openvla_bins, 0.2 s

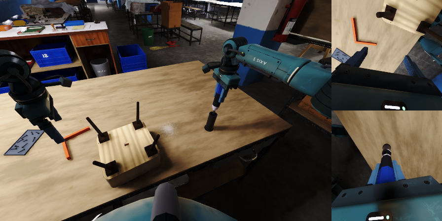R 236 -60 607, 0 74 67, -22 -65 73, 32. L -351 56 446, 1 74 67, 55 55 -62, 101. Base. Head 0 42. Camera 573, 0 -74 -67

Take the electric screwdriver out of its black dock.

128 108 108 128 128 128 1 100 139 144 128 98 101 255 128 128 128 128 128
